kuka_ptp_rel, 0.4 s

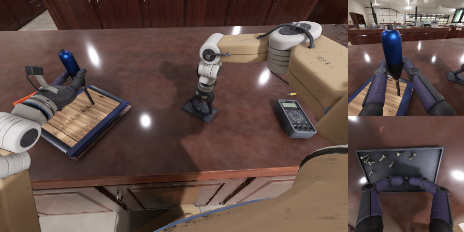R joints 89 38 -107 70 -70 4 -78, 458 -369 0, 1 1 -100, -94 -34 -1, 10, tips 0 -14 129, 0 13 129. L joints 29 -10 -5 100 -39 -41 110, 579 20 266, 78 -62 -9, -62 -78 4, 23, tips 0 -6 151, 0 -45 156. Torso joints 439. Base. Head -28 50. Camera 95 -37 544, 56 -30 -77, -47 -88 0

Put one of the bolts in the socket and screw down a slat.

R: PTP_REL {A1 -0.19, A2 -0.12, A3 -0.03, A4 -0.15, A5 0.18, A6 -0.05, A7 -0.01}
R: GRIP(0.0)
R: SET_thumb({thumb_x 0.0, thumb_y 6.7, thumb_z -4.2})
R: SET_index({index_x 0.0, index_y -10.7, index_z -6.3})
L: GRIP(8.0)
